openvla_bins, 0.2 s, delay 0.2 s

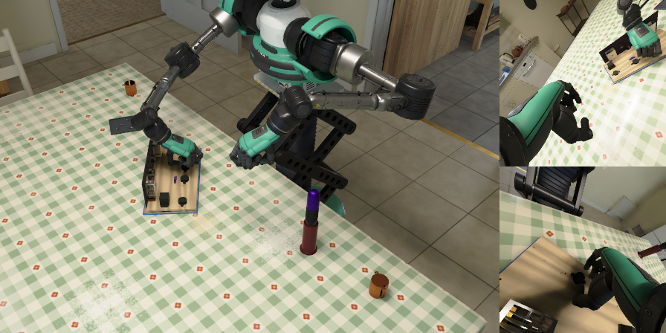R -207 -2 1649, 0 78 63, 100 -3 4, 19, tips 17 23 106, 17 71 108, 6 43 74, -10 40 66, -21 39 59. L 9 1 1312, 1 77 64, 99 -10 11, 19, tips 16 -23 106, 17 -71 108, 6 -44 74, -10 -40 66, -21 -39 60. Base. Camera 1069, -1 -77 -63

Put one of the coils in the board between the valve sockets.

117 94 124 128 137 135 118 128 123 136 128 131 136 128 128 128 128 128 128 128 128 128 128 128 128 128 128 128 51 128 128 128 128 128 128 128 128 128 128 128 128 128 128 128 128 128 128
